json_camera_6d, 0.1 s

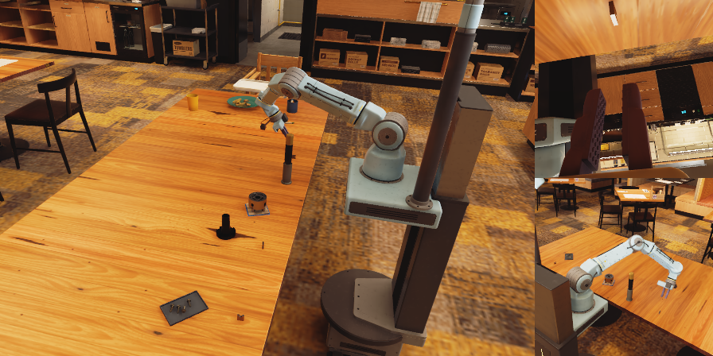R 95 -211 1914, 54 77 34, 15 -48 86, 16. Base. Camera 881, 4 -87 -49
{"arm": {"position": [0.095, -0.211, 1.914], "rotation": [-0.831, 0.413, 0.372, 0.148, -0.480, 0.865], "gripper": 0.016}, "base": [0.000, 0.000, 0.000]}

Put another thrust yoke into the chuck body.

{"arm": {"position": [0.096, -0.175, 1.935], "rotation": [-0.833, 0.411, 0.370, 0.147, -0.480, 0.865], "gripper": 0.016}, "base": [0.000, 0.000, 0.000]}
